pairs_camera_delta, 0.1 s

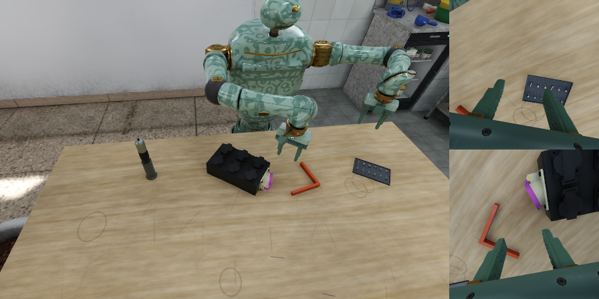R 238 19 859, -1 69 72, -87 -36 34, 54. L 611 -111 969, 0 70 72, 86 37 -35, 58. Base. Camera 797, 1 -69 -72

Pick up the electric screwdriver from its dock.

R: position x=-17 y=-3 z=-2 rotation rx=+0.0 ry=-0.7 rz=-0.7 | L: position x=+0 y=+0 z=+0 rotation rx=-0.1 ry=+0.0 rz=+0.0
